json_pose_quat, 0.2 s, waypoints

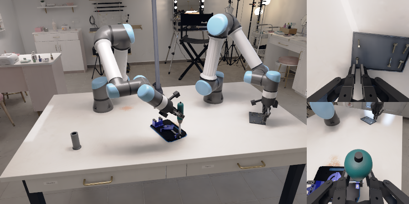R 525 45 162, -32 67 -66, 90 43 -1, 35. L 446 610 42, 0 0 -100, -94 35 0, 10. Camera 1625 -211 785, -89 9 -44, 12 99 -3
{"right": {"position": [0.525, 0.045, 0.162], "rotation": [0.349, -0.490, -0.769, -0.216], "gripper": 0.035}, "left": {"position": [0.446, 0.610, 0.042], "rotation": [0.001, 0.571, -0.821, 0.001], "gripper": 0.010}}

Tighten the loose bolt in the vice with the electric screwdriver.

{"right": {"position": [0.525, 0.045, 0.158], "rotation": [0.348, -0.490, -0.769, -0.217], "gripper": 0.025}, "left": {"rotation": [0.001, 0.572, -0.820, 0.001]}}
